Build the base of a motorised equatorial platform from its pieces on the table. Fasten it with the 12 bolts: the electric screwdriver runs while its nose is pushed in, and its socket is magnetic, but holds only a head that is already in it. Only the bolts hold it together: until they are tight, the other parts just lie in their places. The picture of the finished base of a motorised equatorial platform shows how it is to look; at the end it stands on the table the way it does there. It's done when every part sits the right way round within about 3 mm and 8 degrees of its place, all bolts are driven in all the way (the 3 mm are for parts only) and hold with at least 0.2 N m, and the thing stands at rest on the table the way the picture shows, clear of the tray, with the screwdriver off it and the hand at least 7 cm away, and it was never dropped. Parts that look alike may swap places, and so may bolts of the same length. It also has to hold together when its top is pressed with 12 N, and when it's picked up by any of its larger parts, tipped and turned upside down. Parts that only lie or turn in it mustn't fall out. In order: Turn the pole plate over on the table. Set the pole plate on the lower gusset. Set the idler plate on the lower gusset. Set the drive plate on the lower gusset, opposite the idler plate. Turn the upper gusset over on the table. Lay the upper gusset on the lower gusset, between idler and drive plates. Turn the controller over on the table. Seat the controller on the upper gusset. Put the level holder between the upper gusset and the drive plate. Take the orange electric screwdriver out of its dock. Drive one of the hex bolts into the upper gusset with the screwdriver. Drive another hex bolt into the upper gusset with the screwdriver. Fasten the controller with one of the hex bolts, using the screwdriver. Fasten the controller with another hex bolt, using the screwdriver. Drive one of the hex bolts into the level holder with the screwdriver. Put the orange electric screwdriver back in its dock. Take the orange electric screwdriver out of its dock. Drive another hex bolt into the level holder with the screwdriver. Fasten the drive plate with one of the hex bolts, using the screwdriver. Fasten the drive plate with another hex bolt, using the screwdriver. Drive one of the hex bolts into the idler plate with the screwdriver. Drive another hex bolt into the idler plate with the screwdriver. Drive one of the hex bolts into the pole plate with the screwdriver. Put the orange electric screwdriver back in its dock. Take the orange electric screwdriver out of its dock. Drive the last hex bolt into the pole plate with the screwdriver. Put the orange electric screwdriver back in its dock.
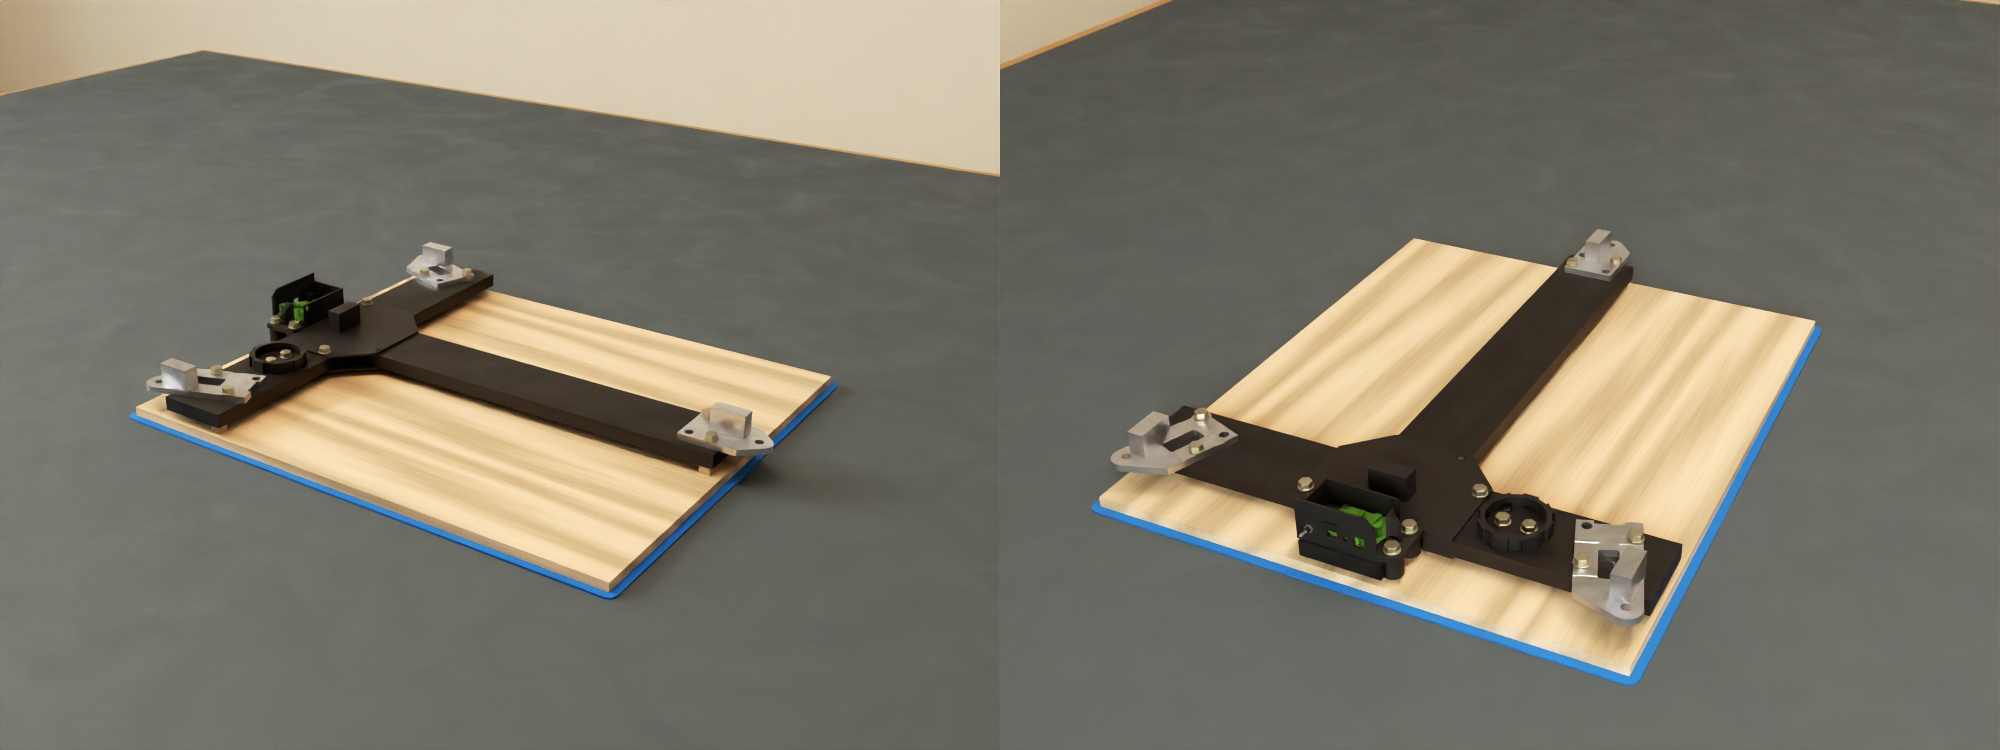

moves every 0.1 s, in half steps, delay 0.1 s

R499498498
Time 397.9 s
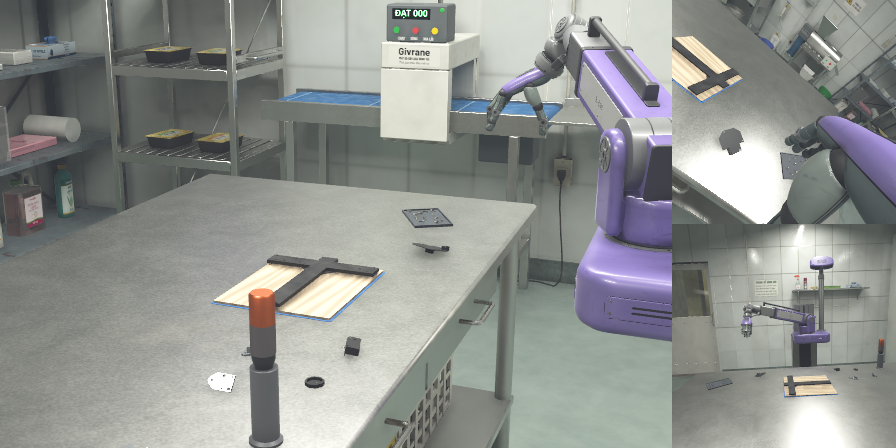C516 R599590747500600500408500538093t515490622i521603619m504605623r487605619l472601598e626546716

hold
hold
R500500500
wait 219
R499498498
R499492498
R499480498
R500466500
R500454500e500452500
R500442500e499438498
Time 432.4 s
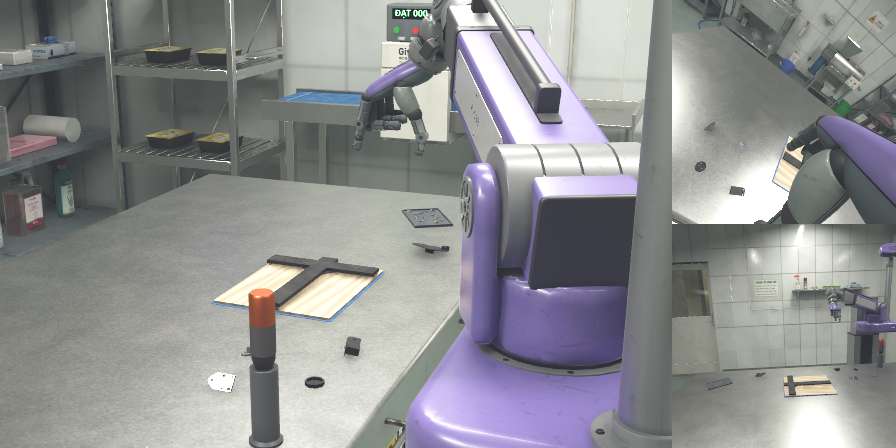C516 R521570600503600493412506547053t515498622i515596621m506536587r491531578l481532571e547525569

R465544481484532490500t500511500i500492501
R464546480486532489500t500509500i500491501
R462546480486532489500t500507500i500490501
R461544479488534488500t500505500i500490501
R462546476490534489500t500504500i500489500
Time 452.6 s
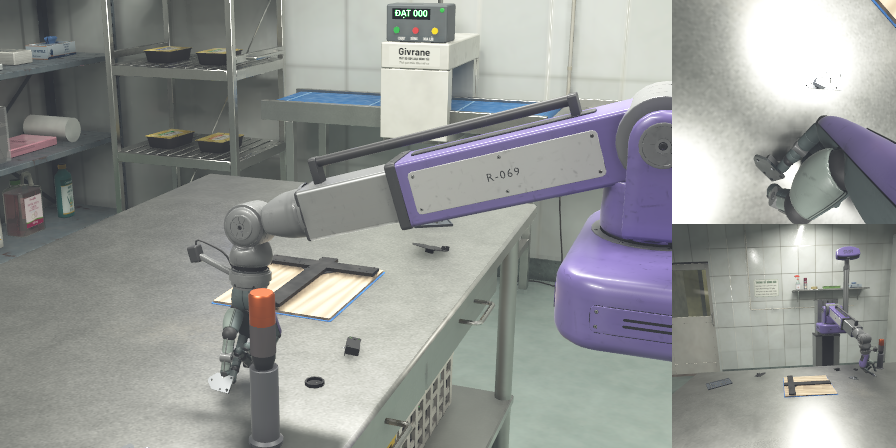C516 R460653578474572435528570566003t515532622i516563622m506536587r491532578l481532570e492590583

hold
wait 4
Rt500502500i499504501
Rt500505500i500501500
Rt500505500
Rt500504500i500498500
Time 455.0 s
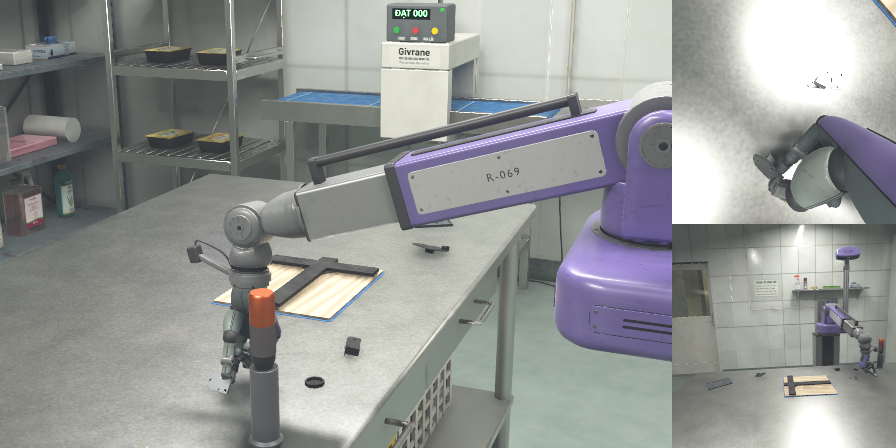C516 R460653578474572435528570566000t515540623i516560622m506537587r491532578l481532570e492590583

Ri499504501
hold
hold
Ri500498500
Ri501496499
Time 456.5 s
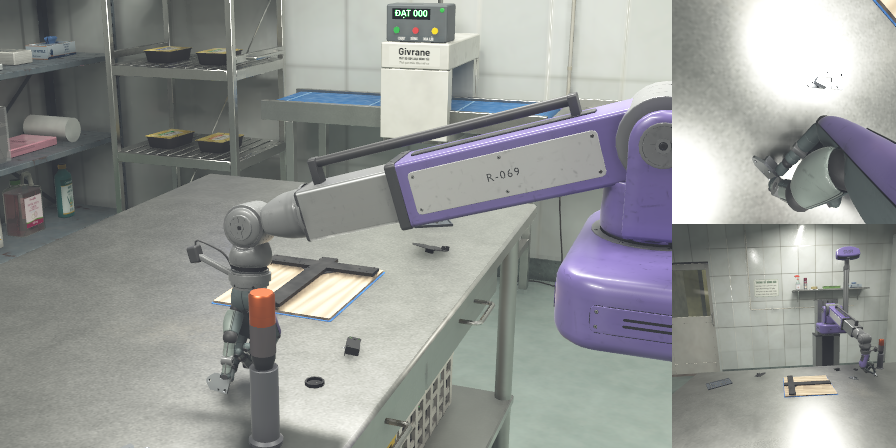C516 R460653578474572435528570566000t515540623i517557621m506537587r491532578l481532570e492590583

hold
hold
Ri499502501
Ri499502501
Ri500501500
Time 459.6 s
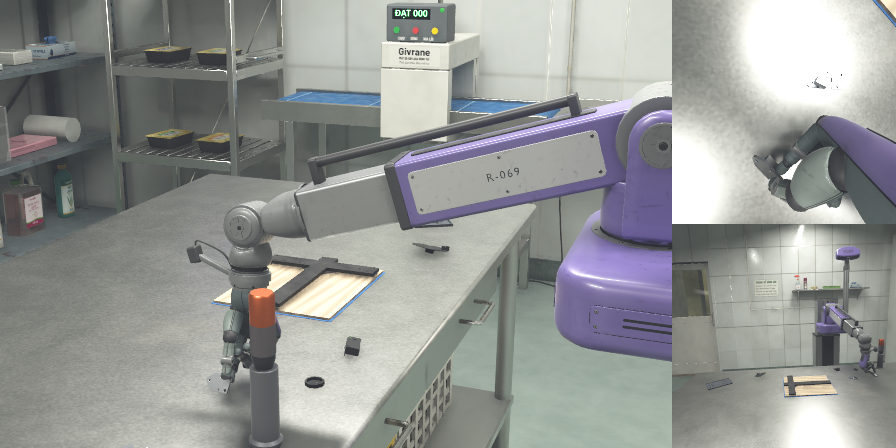C516 R460653578474572435528570566000t516540623i517559621m506537587r491532578l481532570e492590583

Ri499503501
Ri500499500
Ri501496499
Ri501496499
Ri500497499
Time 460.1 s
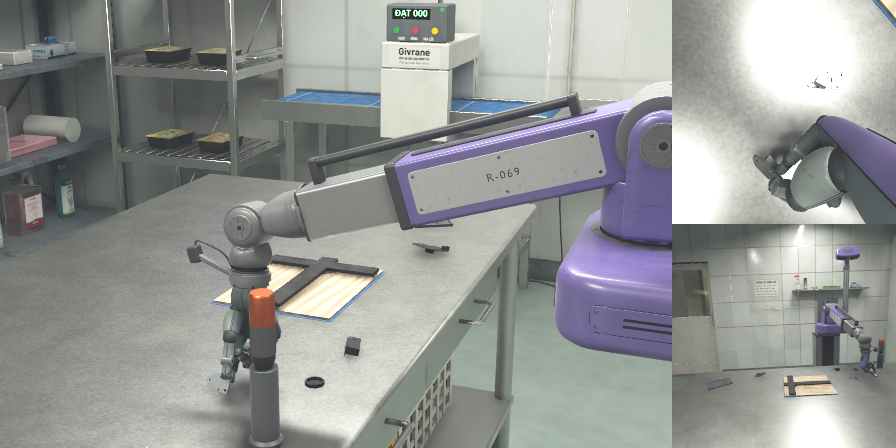C516 R460653578474572435528570566000t516540623i516558622m506537587r491532578l481532570e492590583

Ri499500500
Ri499506501
Rt500507497i499507501m500499499
Rt501514494i501497499m500498496r501499496l501499497
Rt501518492i502489497l502499496
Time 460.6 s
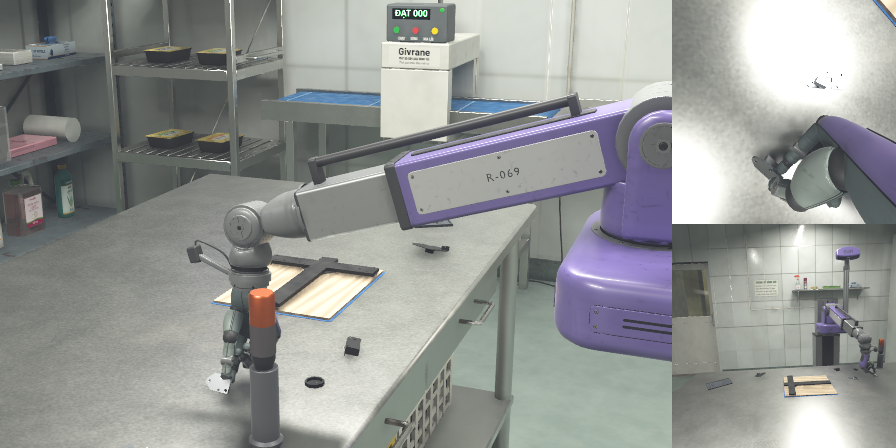C516 R460653578474572435528570566000t516541623i516562622m506537587r491532578l481532570e492590583

Rt501515494m500498496r500499496
Rt500515494m500498496r500499496l502500496
Rm500498496r500499496l502500496
Rt499510496i500496499m501498496r500499496l501500496
Rt499503499i500501501m501498496r500499496l501500496
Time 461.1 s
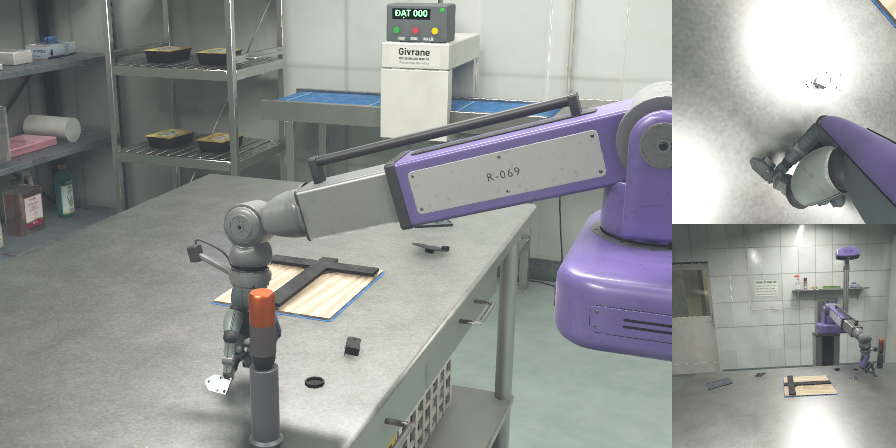C516 R461652579474572435527570566000t517549620i517556620m506538584r492530573l483531564e492590583

Rt499504498i500499500r500499496l500500498
Rt499506498i500498500m500498496r500499496
Rt499507497i501495499r500500496l500500499
Rt499508496i501494498
Rt499509496i501492498m501498496r500500497l501500498
Rr500500497
Rm501498496r500500497
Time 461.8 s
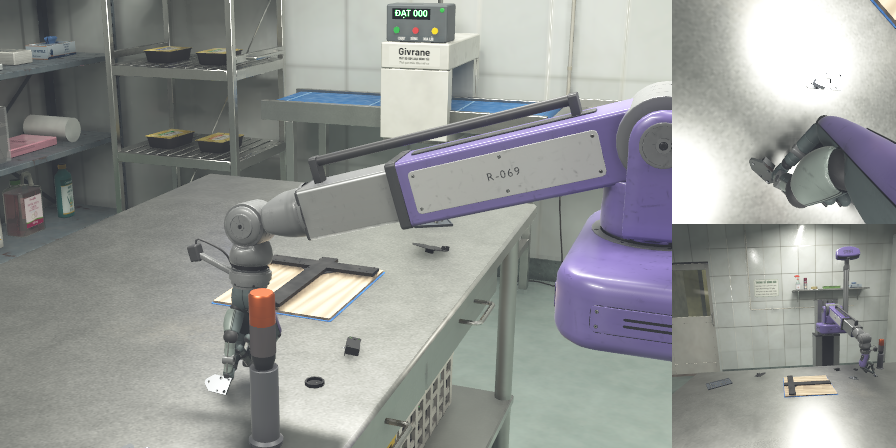C516 R461652579474572435527570566000t518549620i517556621m506537583r492529566l483531558e492590583

hold
Ri501492497
Rr499500498
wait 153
R502500499t499507496i501493498m500499497r500500499
R503494501502506499500t498499499i500498500m500499499r500500503l501500505
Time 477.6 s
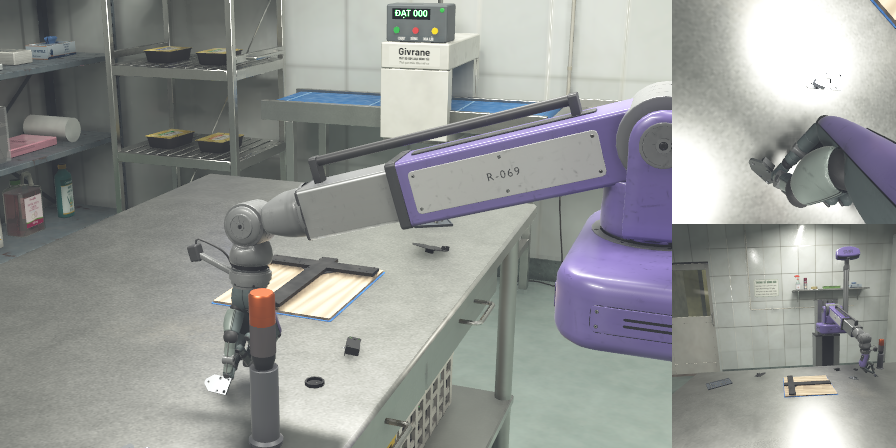C516 R461652579474572435527570566000t518549620i517556621m506537582r492529565l483531557e492590583

R504490503504510498500t497488501i499504501m500499503r500501506l500501511
R506488504504512498500t497484502i499507501m500499504r499502511l500501508
R506490504502510499500r499502508
R504494503m500500502r499502504l500500502
Rr500501502l500500502
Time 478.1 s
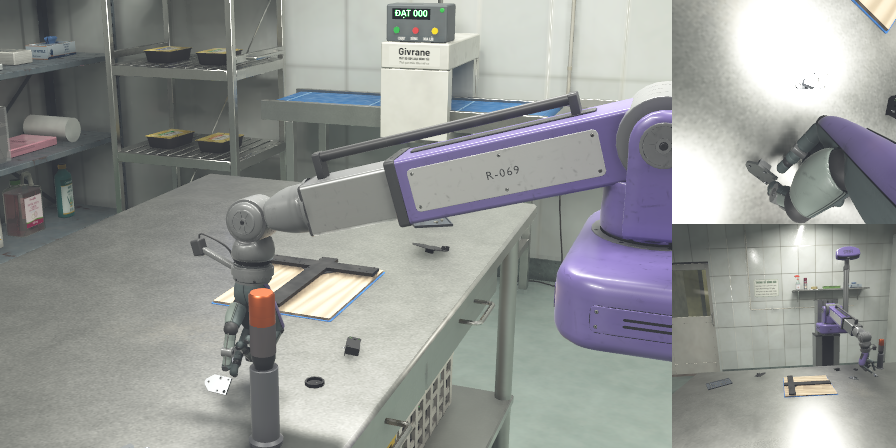C516 R461650579470573439534568565001t515534622i516562622m506536586r491530576l483532566e493588582

Rl499501505
Rr500500501l500501502
Rl500501502
Rl500500502
Rl500500502
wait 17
R501504502
R501514502
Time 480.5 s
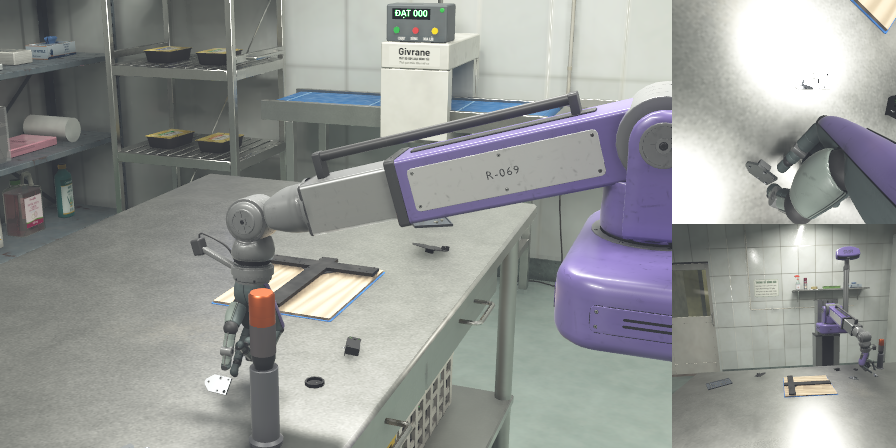C516 R461650579470573439534568565002t515532622i516563622m506536587r491531579l482532570e493588582

R499516498
R498512496
R497504493
R496500491
R495498489
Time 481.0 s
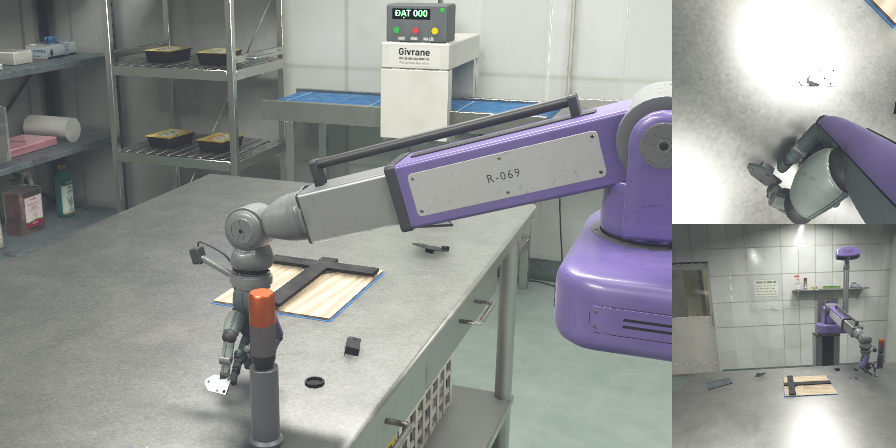C516 R460654579470573439534568565002t515532622i516563622m506536587r491531579l482532570e493591581

R496498491
R497498495
hold
R502498499
hold
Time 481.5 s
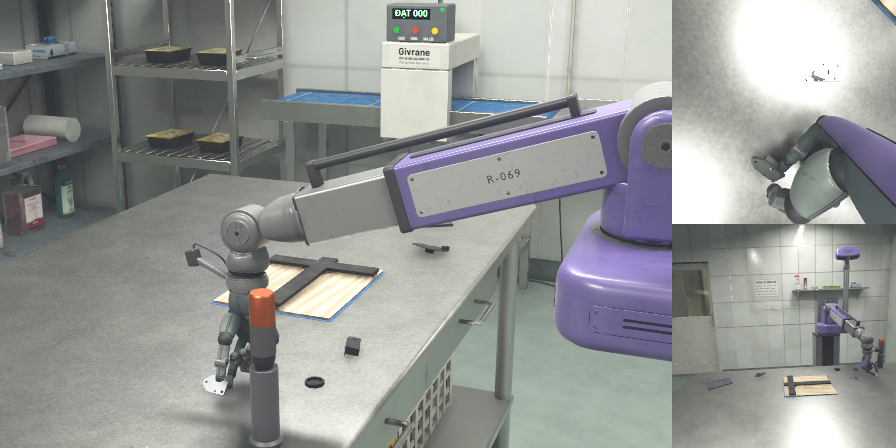C516 R459654577470573439534568565002t515532622i516563622m506536587r491531579l482532570e491591580

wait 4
Rt500503500i500497500
Rt500505500i501495499
Rt500505500
Rt500505500i501496499
Rt500504500i500499500
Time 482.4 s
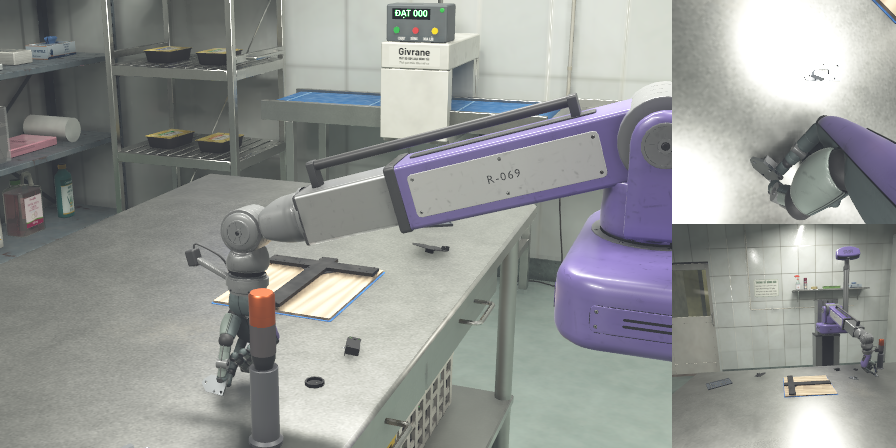C516 R459654576470573439534568565000t515537622i517558621m506536587r491531579l482532570e492591580

Rt500504500
Rt500505500i499504501
Rt500505500i500501500
Ri501496499
Ri501497499
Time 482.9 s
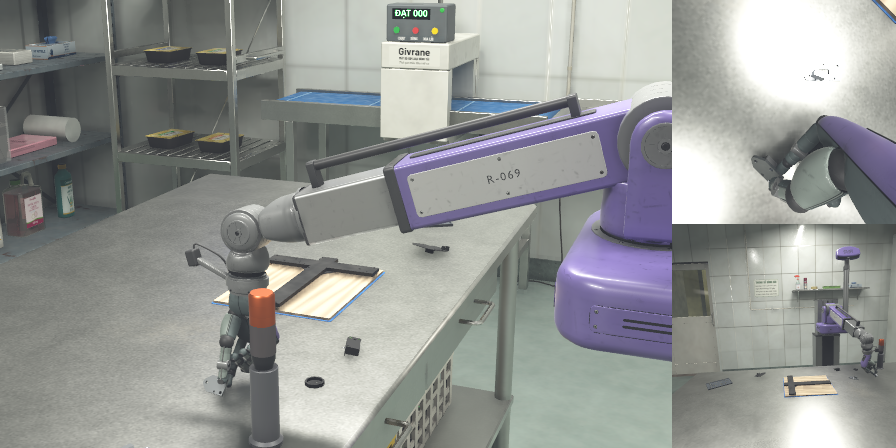C516 R459654576470573439534568565000t515540623i516559622m506537587r491531579l482532570e492591580

Ri500499500
Rt500505498i499503501
Rt500509496i500498500m500499498r500499498l500500499
Rt501514494i501491498m500498496r500499496l501499496
Rt501515494i502489497l502499496
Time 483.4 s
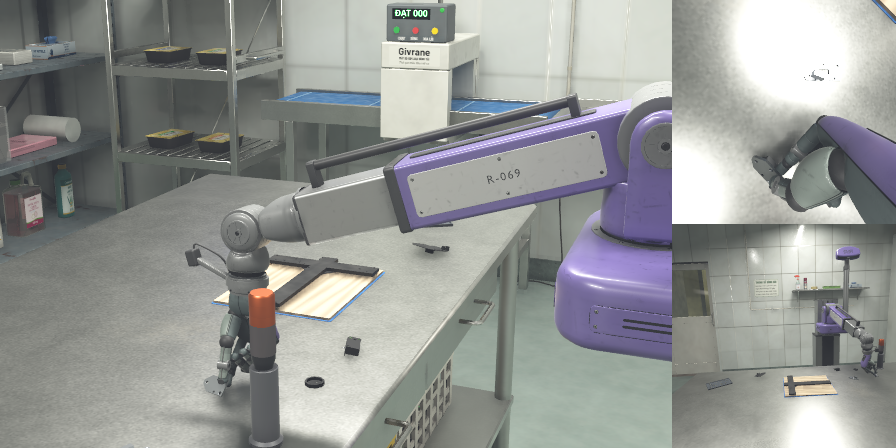C516 R459654576470573439534568565000t516542622i516558621m506537587r491531578l482532569e492591580

Rm501498496r500499496l502500496
Rt500515494m501498496r500499496l501500496
Rr500499496l501499496
Rm500498496r500499496l501499496
R500498500502498499500m500498496r500499496l501500496
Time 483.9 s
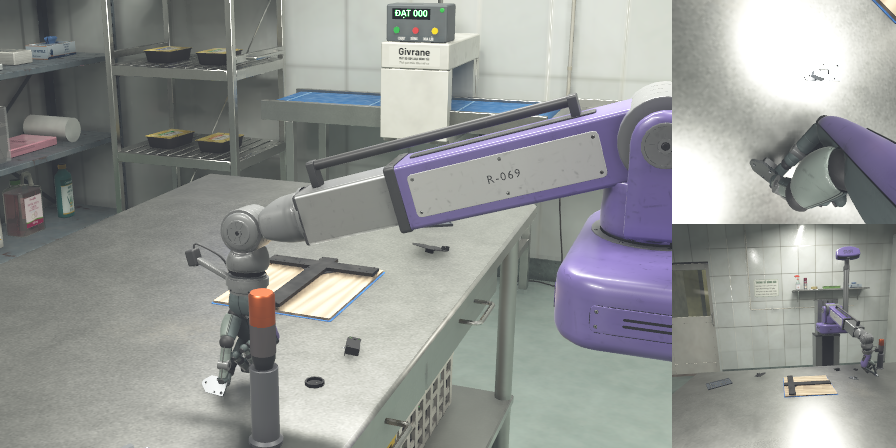C516 R459654576470573439534568565000t516543622i517556621m506537585r491530572l484531562e492591580

R500496500507488497500t501515494m500498496r500499496l500500497
R498496501513480494500m500498496r500499496l500500498
R497494499515474495500r500500496l500500498
R497494499517470494500m500498496r500500496
R498496501520468495500m501498496
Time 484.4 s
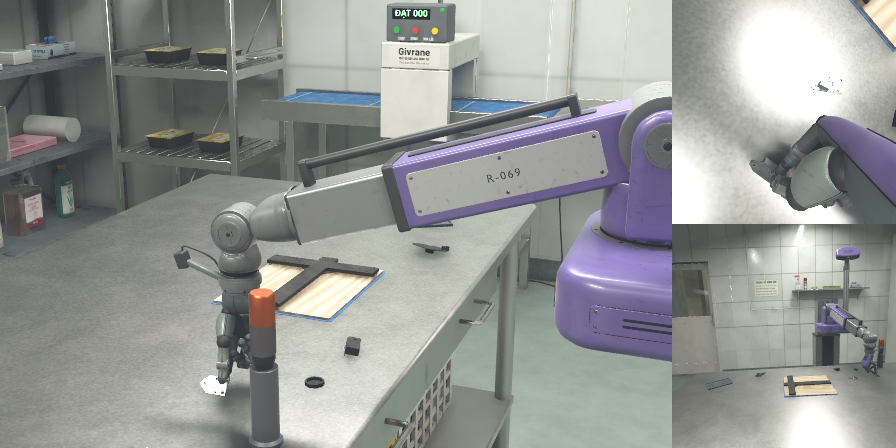C516 R459653576482580442525560576000t516543622i517556621m506537583r492528567l484531557e489590577

R496496500520468495500r500500497
R496494502521468497500m501499496
R496494502520468499500
R497496499520470499500m500499496r500501497
R497496499521470501500m500499496
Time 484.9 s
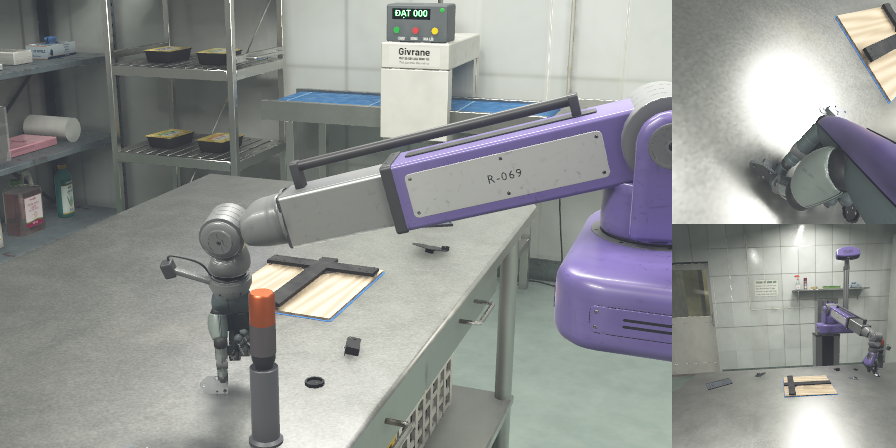C516 R458652577501590456501544590000t516543622i517556621m507537581r492528565l483531556e485589570

R496496500520468504500m500499496
R498496501520468504500m500499496
R498496501520468504500t502515494m500499496
R499496498520468506500m500499496
R500498500519470507500t502514494m500499496
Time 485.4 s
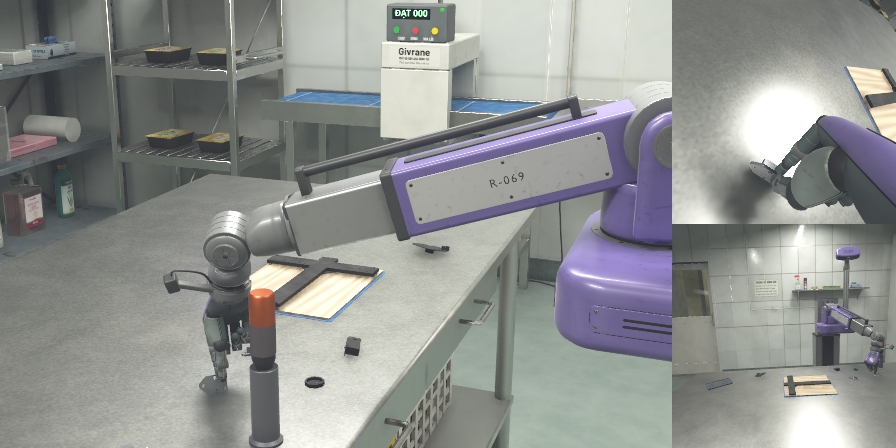C516 R457652578509596475472527592000t516544622i517556621m506536577r492529564l483531556e488589563

R501498502518470509500
R500496500518468509500m501499497
R500496500518468509500t503514494m501498498
R501498502517468512500
R500500504515468513500m500498498
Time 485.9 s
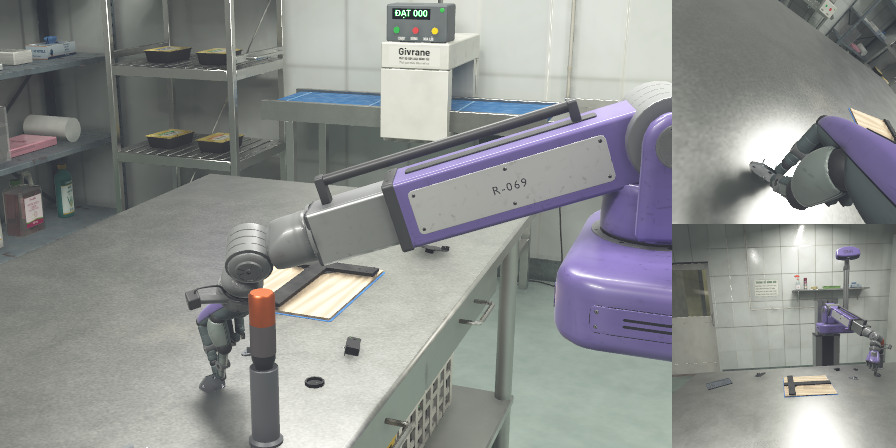C516 R457652578506600494445509583000t516544622i517556621m507535574r492529564l483531556e495591558

R500498504516470515500m500499497
R501498502514470515500m500499497
R503500501514468515500m500499497
R502500504512468516500
R502500504510468517500
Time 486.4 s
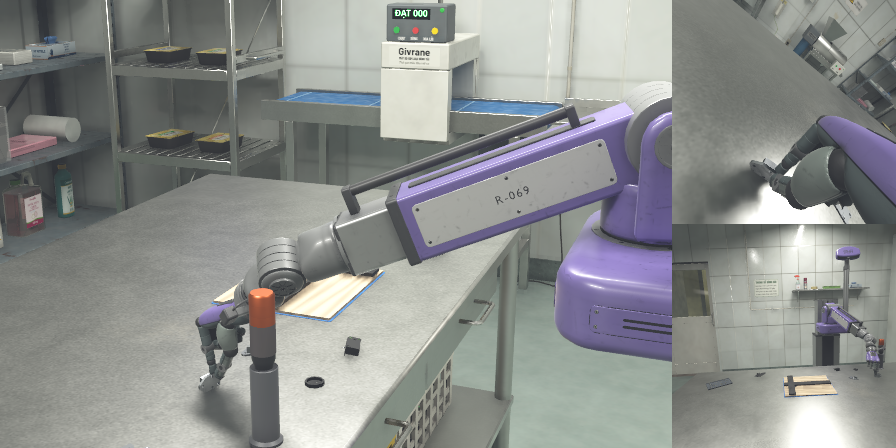C516 R456652579493599507423490563000t516544622i517556621m507534572r492529564l483531556e505595558

R503498505510468517500
R503500505509468518500
R503500505509470518500
R504502505505476515500
R504500503503480512500
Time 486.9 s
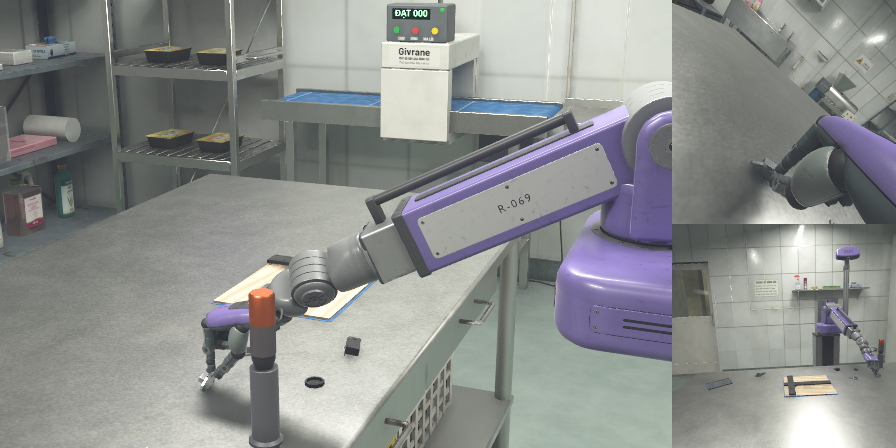C516 R455652581475596512411472537000t516544622i517556621m507534572r492529564l483531556e515600563

R502500504503482512500
R502500504502486510500
hold
hold
R500498500498498501500
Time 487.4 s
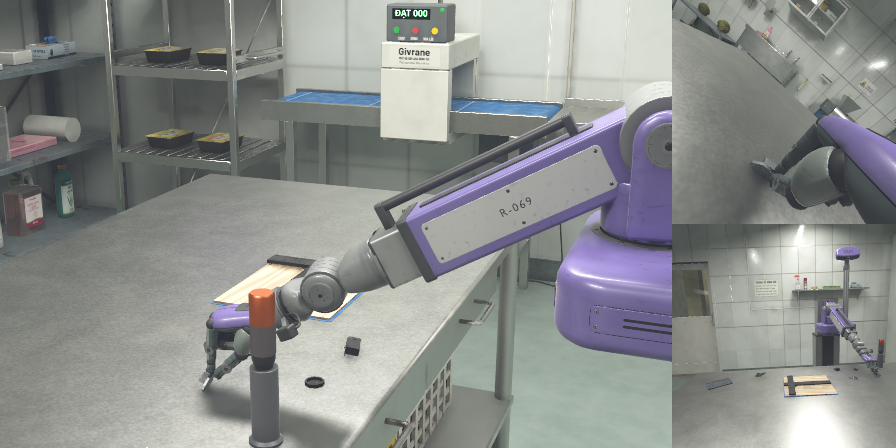C516 R455652581467594511410465526000t516544622i517556621m507534572r492529564l483531556e519603566

hold
hold
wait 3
Rt503515493
hold
hold
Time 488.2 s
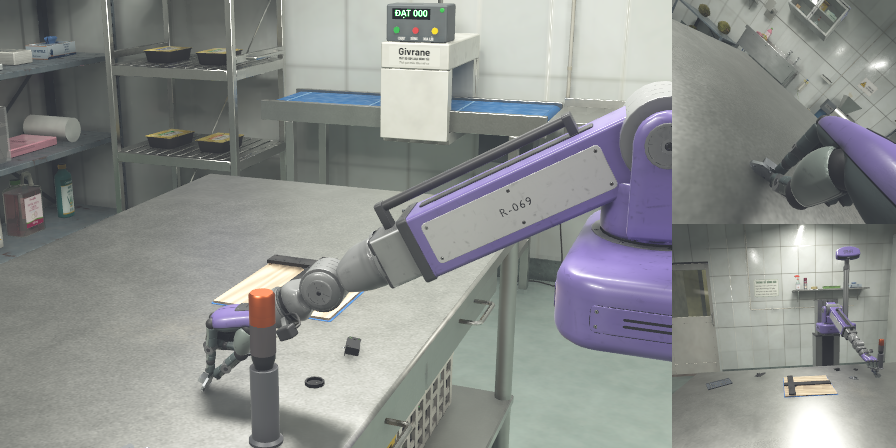C516 R455652581467594510410465526000t517544622i517556621m507534572r492529564l483531556e519603566

hold
Rt502514494
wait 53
Rt503515493
hold
hold
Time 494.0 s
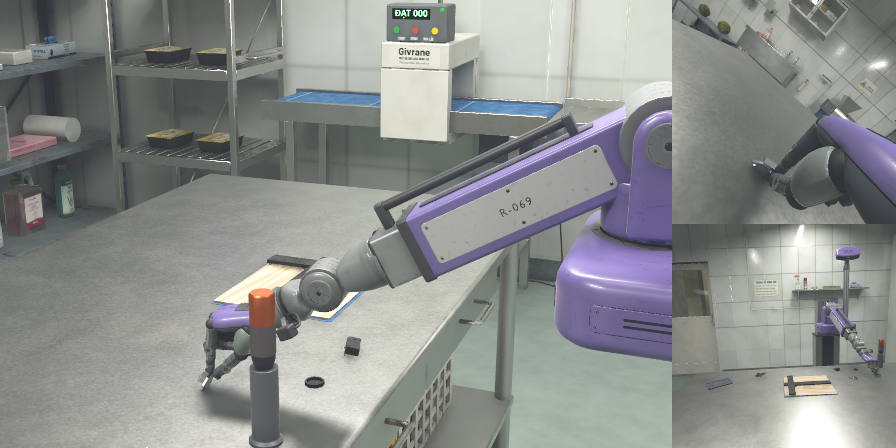C516 R455652581467594510410465526000t517544622i517556621m507534571r492529564l483531556e519603566

Rt502515494
hold
hold
hold
Rt502515493
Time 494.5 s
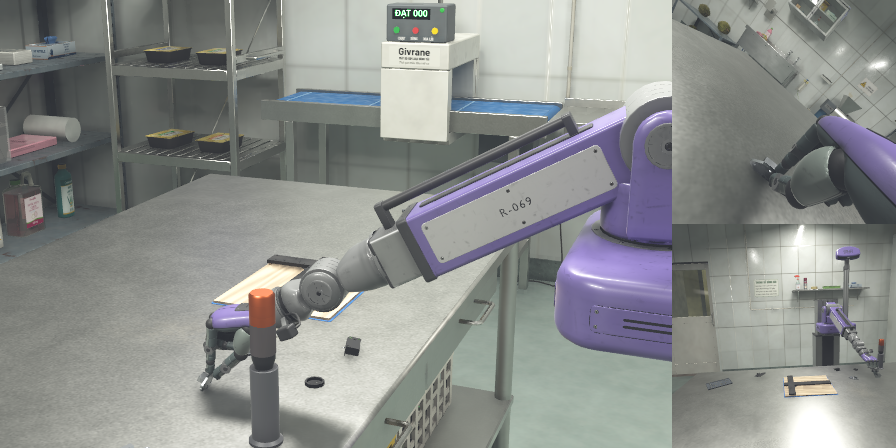C516 R455652581467594510410465526000t517544623i517556621m507534571r492529564l483531556e519603566

hold
hold
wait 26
Rt501515493
hold
hold
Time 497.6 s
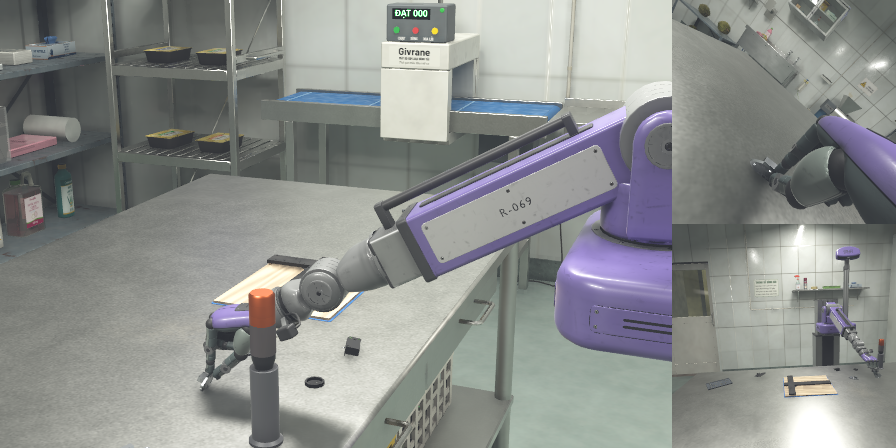C516 R455652581467594510410465526000t517544622i517557621m507534571r492529564l483531556e519603566

hold
hold
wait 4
Rt503515493
hold
hold
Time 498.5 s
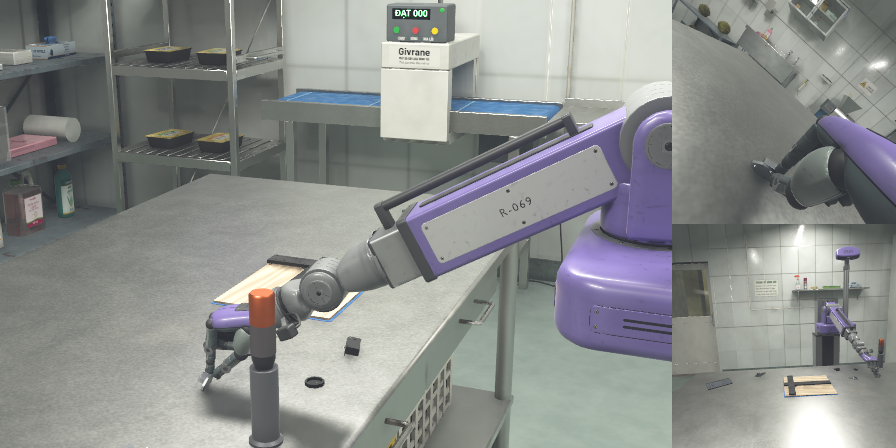C516 R455652581467594510410465526000t516544622i517557621m507534571r492529564l483531556e519603566

hold
hold
hold
hold
hold
hold
hold
hold
hold
hold
hold
hold
hold
hold
Rt502515493
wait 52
R499500503502500508500
R497502504506500517500
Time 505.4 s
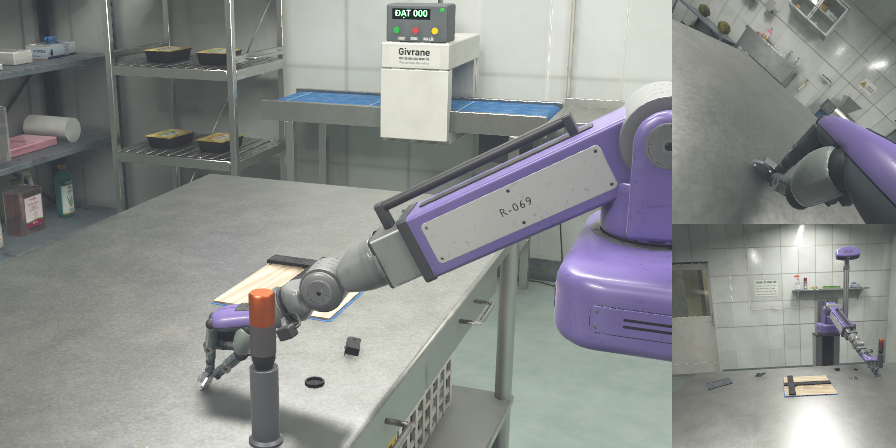C516 R455652581466593510410464526000t517544622i517557621m507534571r492529564l483531556e519603566

R495502503508498525500
R495502503508498531500
R496504502507500534500
R498506501508500531500
R502508499507500523500
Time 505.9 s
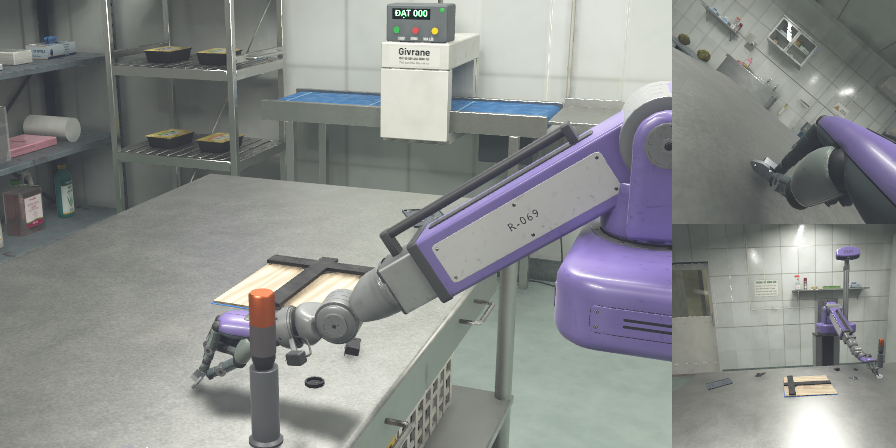C516 R453653582443581516422441522000t517544622i517557621m507534571r492529564l483531556e523613566

R506510499503500516500t501513494i500492497l500500501
Rt500506498i500496499m500500499r500500499
R499500503501500502500t500499500i501499500m500500499r500500501l501500500
R495494503i501499500m500500499r500500501l501500500
R495492503t500499500i501500500m500500499r500500499
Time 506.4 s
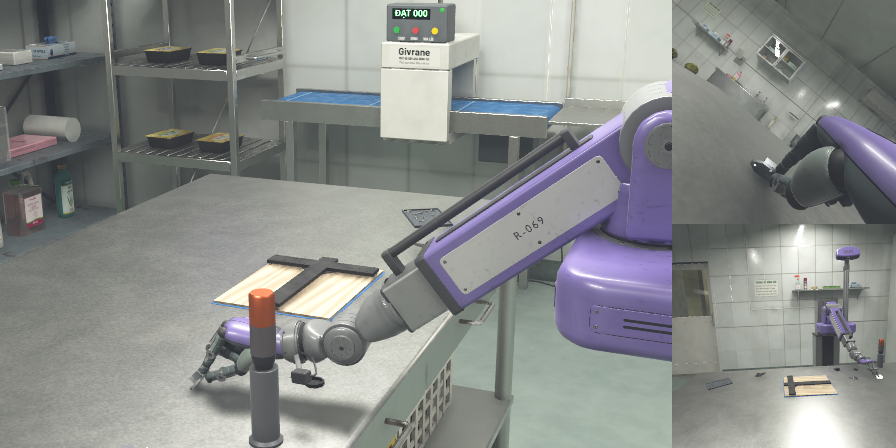C516 R452654582436574518428433520000t516543622i517558622m507534571r492529565l483531556e525620565

R500494500t501500500i500501500m500500499r500500499
R506498499t500499499i499502500m500500499
R513500498t500493500i499505501m500500502r500500502l500500502
R519500498t499489500i498507501m500501503r500500503l499500508
R522494496t499490500i499506501m500502511r499501509l499500507
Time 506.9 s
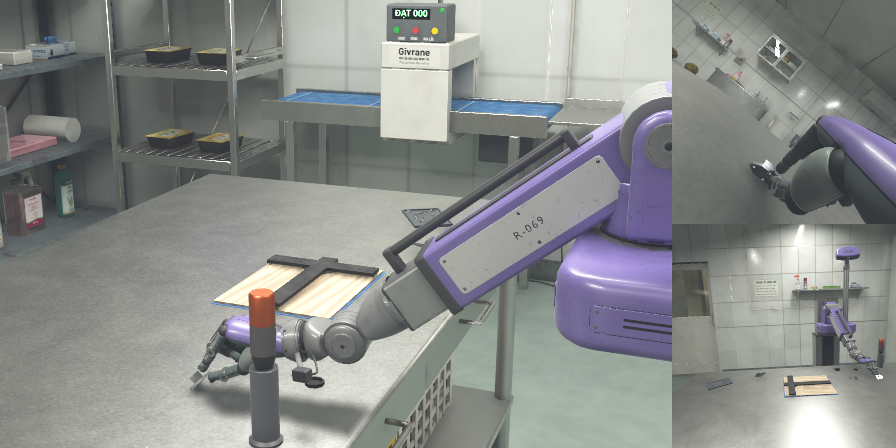C516 R454654581436574518428433520000t517538622i516562622m507534572r492529566l483531557e525620565

R522488494i499503500m500502511l499501509
R516476497t499497500i500499500r499501506l500501507
R506462499i500499500m500501506r500501503l500501506
R498462501497500495500r500501503
R492472502496500486500r500501502
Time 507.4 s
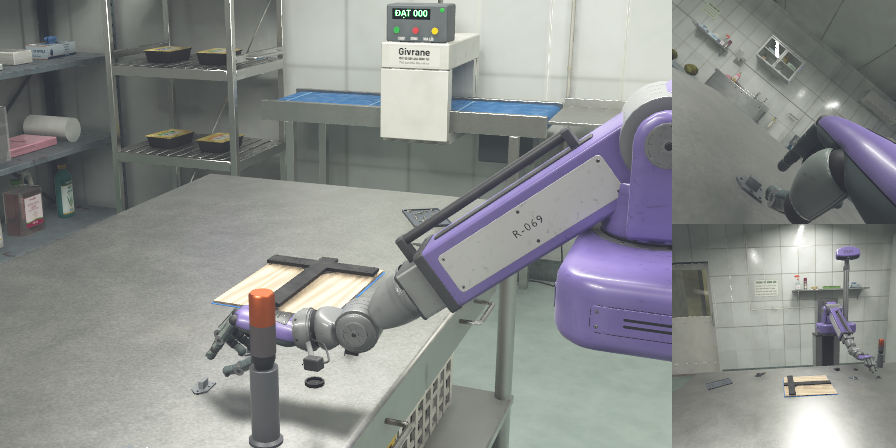C516 R457648580436575518428434520005t515530622i515565623m507536585r491530576l482531568e529615564

R486480504494500478500l500501502
R485480505491500471500
R486482504490500469500
R488484508493502472500
R489486505495500476500
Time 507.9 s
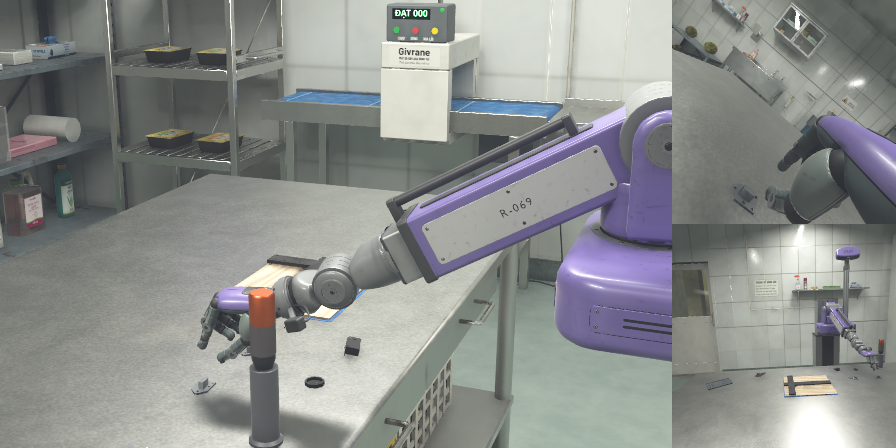C516 R454643581455589513415454524006t515530622i515565623m507536587r491531578l481532570e523602565

R488484503492498475500
R485484505490498469500
R481482507490500465500
R481482507489500463500
R484482508491500467500
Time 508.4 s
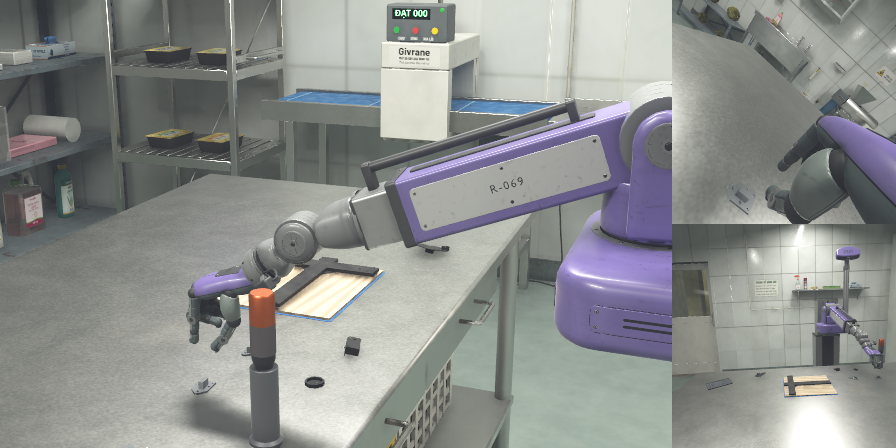C516 R451640582482598505405481527006t515530622i515565623m507536587r491531578l481532570e512589569

R486486507493500472500
R491490504495500480500
hold
hold
hold
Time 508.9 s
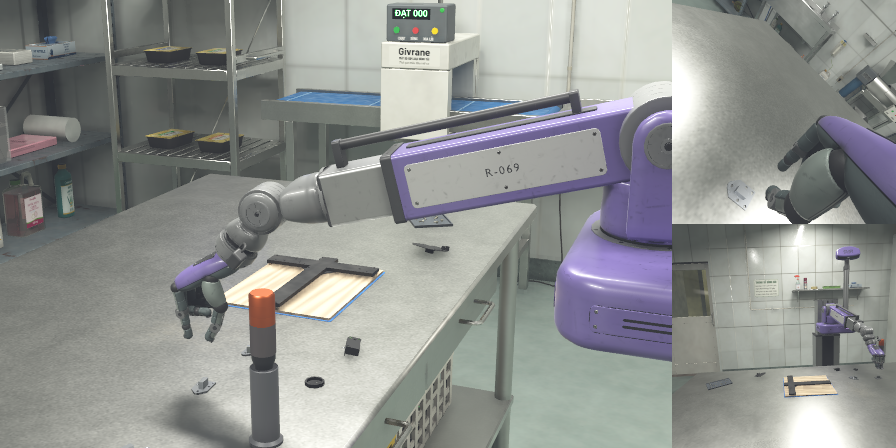C516 R449638583500600500404500527006t515530622i515565623m507536587r491531578l481532570e500582572

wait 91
Ri500501500
Rt500494501i500508501
Rt499481502i499521500
Rt500469501i500531497
Rt500468499i500529495
Rt501478498i501518496
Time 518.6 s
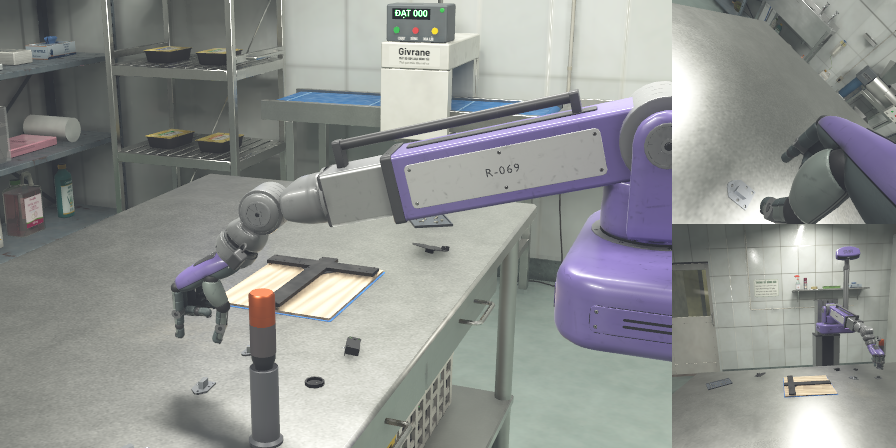C516 R449638583500600500404500527033t514512624i515585623m507536587r491531578l481532570e500582572

Rt500489498
hold
hold
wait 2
R502500499t501501500i500499500
R504512498500502500500t501505500i500496501
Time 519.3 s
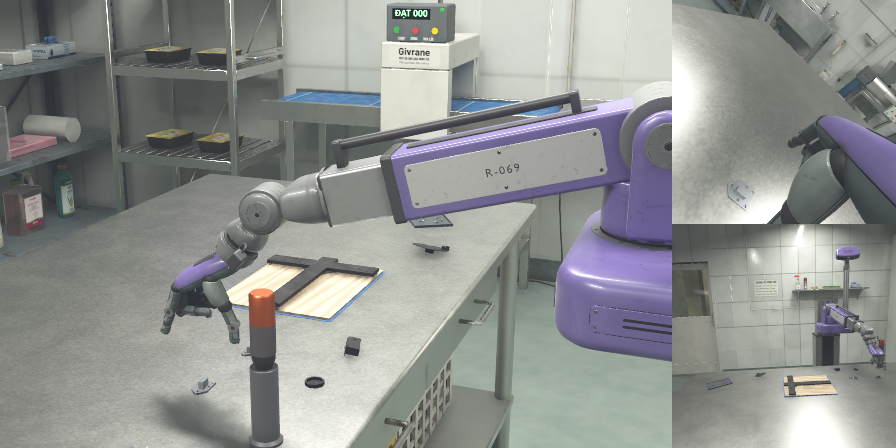C516 R449638583500600500404500527065t515490622i516603619m507536587r491531578l481532570e500582572

R505526497t500508500i499493502
R505542496500504500500t500510500i500491503
R506552495500506500500t500510499i500491501
R506556495500506500500t500510494i500491497
R506552495t500511487i500491491
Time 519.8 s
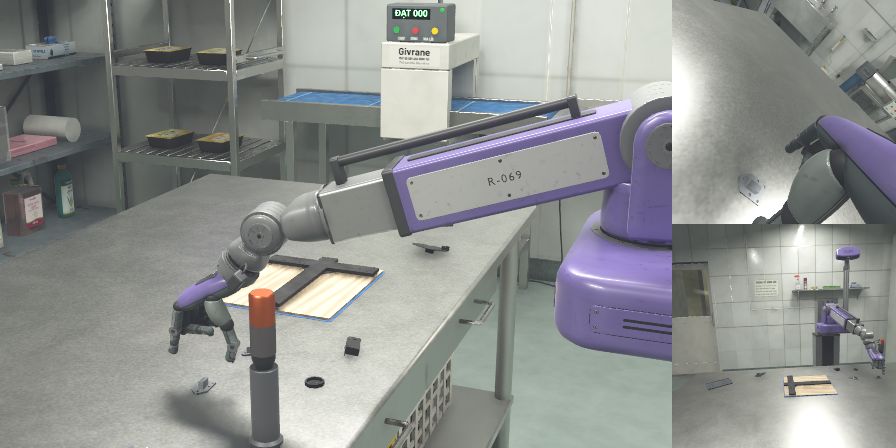C516 R449647582501600500405500530048t515501622i516593621m507536587r491531578l481532570e500589571

R503540496500502500500t500509487i500491487
R504528498t501509490i501491487
R502514499t501509494i501491492
Rt501510496i501490497
Rt501510497i501490499
